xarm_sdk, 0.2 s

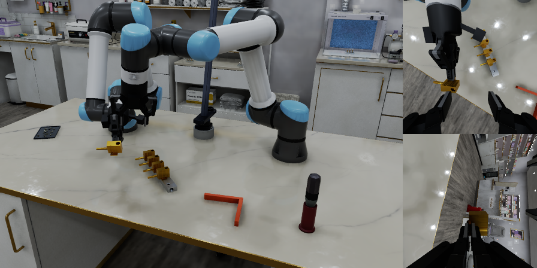R 580 -93 197, 81 42 -40, 37 15 92, 4. L 591 -11 291, -21 -23 -95, -49 87 -10, 65. Camera 1453 545 674, -86 -33 -39, -36 93 1
right.set_servo_cartesian([580.0, -93.3, 197.0, 113.6, -2.1, 116.3])
right.set_gripper_position(36)
left.set_servo_cartesian([590.6, -11.1, 290.8, -174.1, -17.2, -152.4])
left.set_gripper_position(642)

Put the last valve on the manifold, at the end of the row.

right.set_servo_cartesian([554.3, -66.4, 201.6, 109.4, 2.1, 120.7])
right.set_gripper_position(0)
left.set_servo_cartesian([587.8, -13.8, 280.4, -174.1, -17.2, -152.4])
left.set_gripper_position(641)
